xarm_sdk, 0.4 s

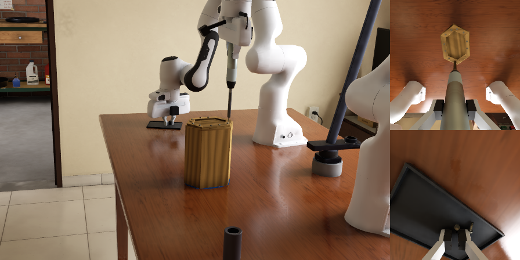R 424 -627 16, 0 0 -100, -94 -35 0, 9. L 366 9 411, 2 0 -100, 0 -100 0, 31. Camera 859 1435 626, -25 -92 -29, -97 25 3
right.set_servo_cartesian([424.0, -627.1, 15.5, 180.0, -0.1, -69.7])
right.set_gripper_position(92)
left.set_servo_cartesian([366.0, 8.6, 411.3, 179.9, -1.1, 0.1])
left.set_gripper_position(331)

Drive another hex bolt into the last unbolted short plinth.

right.set_servo_cartesian([423.9, -627.2, 15.5, 180.0, -0.1, -69.7])
right.set_gripper_position(99)
left.set_servo_cartesian([366.2, 8.8, 415.5, 179.8, -1.0, 0.1])
left.set_gripper_position(229)
